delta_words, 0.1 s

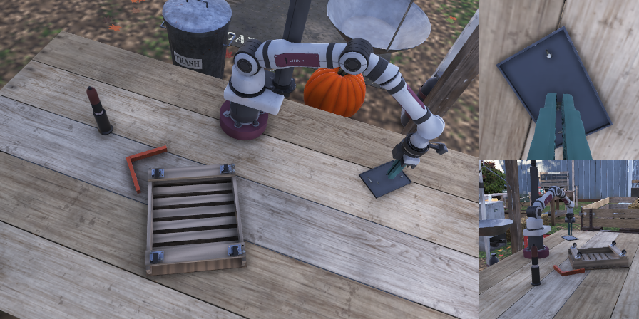R 557 946 604, 0 100 2, -14 1 -99, 6. Camera 986, 6 83 56, 100 -7 0

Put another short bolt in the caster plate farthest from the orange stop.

R left 41 up 4 near 25 tipaway 7 ccw 1 tipright 1 close 6
